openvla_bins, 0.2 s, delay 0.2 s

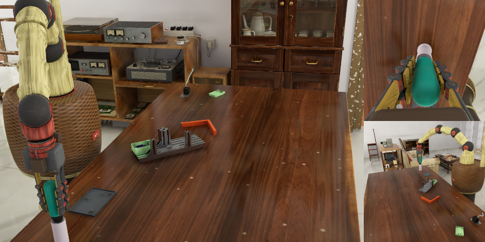R -347 228 1189, 6 91 40, -99 0 14, 36. Base. Camera 809, -4 -92 -39

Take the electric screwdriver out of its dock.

127 105 120 128 128 128 0 128 128 128
